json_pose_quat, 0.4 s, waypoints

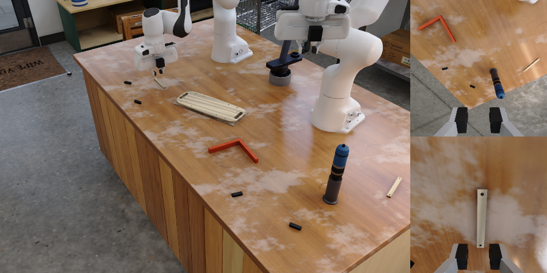R 478 -304 63, 0 0 -100, -100 4 1, 23. L 357 460 430, 0 0 -100, -84 55 0, 23. Camera 1173 1180 917, -43 -67 -60, -84 55 -2
{"right": {"position": [0.478, -0.304, 0.063], "rotation": [0.001, 0.691, -0.722, -0.003], "gripper": 0.023}, "left": {"position": [0.357, 0.460, 0.430], "rotation": [0.002, -0.477, 0.879, 0.001], "gripper": 0.023}}

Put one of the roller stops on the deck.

{"right": {"position": [0.478, -0.305, 0.058], "rotation": [0.000, 0.689, -0.725, -0.002]}, "left": {"position": [0.309, 0.528, 0.382], "rotation": [-0.001, -0.672, 0.741, 0.006]}}
